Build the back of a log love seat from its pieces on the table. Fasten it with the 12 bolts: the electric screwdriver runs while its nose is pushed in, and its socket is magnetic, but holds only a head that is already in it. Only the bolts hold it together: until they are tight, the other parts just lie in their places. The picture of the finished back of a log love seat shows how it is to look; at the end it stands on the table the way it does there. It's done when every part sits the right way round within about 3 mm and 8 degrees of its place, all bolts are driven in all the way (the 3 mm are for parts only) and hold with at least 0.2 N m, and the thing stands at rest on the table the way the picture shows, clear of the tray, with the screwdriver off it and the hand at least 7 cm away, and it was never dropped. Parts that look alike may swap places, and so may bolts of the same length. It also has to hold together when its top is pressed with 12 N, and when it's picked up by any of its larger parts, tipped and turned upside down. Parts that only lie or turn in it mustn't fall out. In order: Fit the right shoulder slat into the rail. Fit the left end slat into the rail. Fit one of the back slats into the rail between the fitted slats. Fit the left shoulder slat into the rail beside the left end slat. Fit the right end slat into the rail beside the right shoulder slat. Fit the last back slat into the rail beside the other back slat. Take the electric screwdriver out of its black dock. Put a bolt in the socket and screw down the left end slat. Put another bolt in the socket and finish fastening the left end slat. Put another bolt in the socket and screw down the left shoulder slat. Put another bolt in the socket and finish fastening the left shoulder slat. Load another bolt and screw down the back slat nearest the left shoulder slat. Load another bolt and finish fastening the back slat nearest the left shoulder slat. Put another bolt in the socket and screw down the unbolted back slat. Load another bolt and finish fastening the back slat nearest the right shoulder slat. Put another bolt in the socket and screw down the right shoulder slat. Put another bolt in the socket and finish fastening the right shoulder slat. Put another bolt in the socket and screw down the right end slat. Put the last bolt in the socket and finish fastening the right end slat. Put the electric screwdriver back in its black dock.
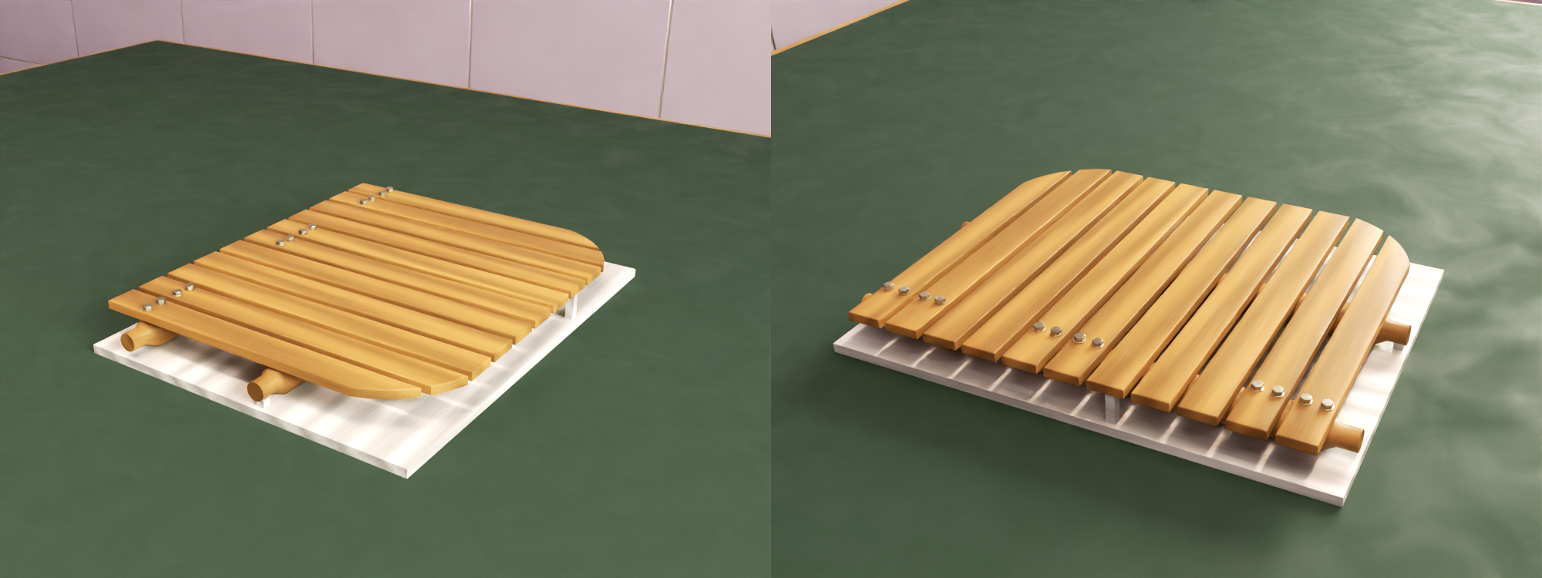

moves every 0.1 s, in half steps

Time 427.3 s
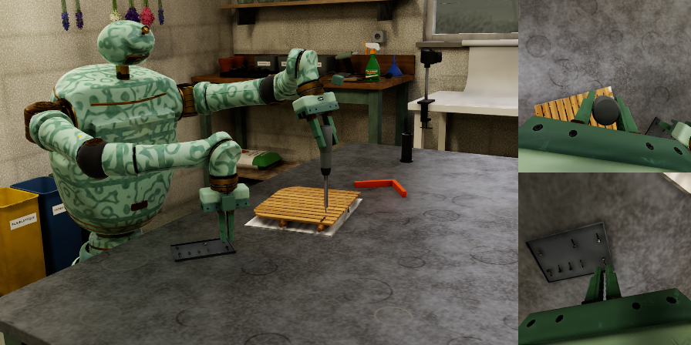C516 R473633575500600500596500527006e400579577 L538585605527591467423500437034e507558690

hold
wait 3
R499504502 L497498501
R499510502 L497502501
R497518501 L497508501
R498524499 L497510501
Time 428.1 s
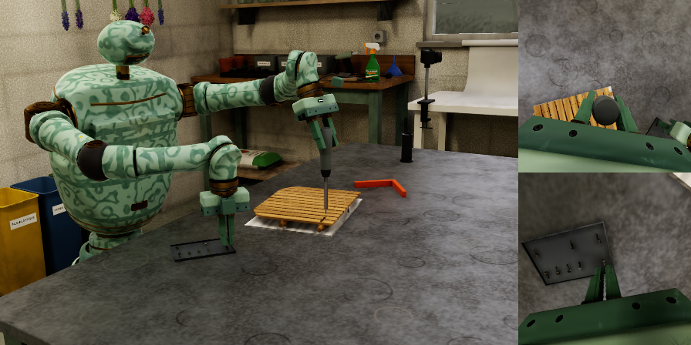C516 R473635575500600500596500528006e400581577 L538586605527591467423500437034e507559690

R497524501 L496510500
R497518501 L496506500
R497510501500498500500 L497504501
R499504502 L499502502
L499504502
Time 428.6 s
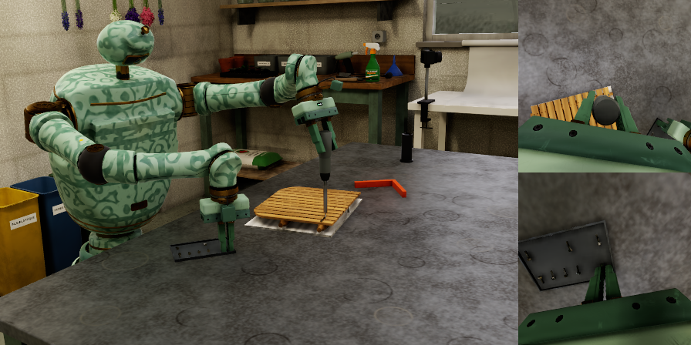C516 R473639575500600500596501528006e400583577 L537588605527591467423500437034e507560690

R499500502 L500506500
L500508500
L500508500
L500508500
hold
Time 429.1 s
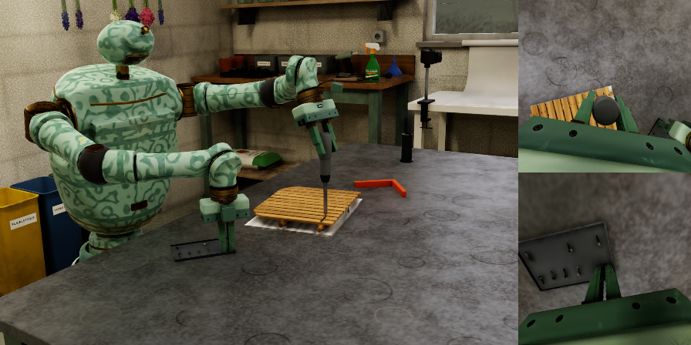C516 R473639575500600500596501528006e400583577 L538590605527591468423500437034e507561690

hold
L497496501
hold
R500500500500500500494
L497498501
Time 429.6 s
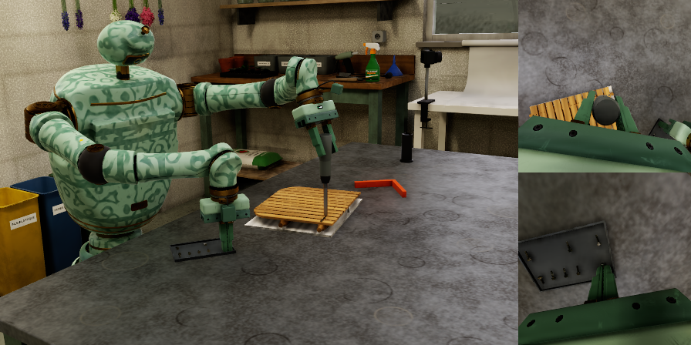C516 R473639575499600500596501528001e400583577 L538590605527591468423500437034e507561690

L498502499
L498504499
L497508501
L499512502
L500512500
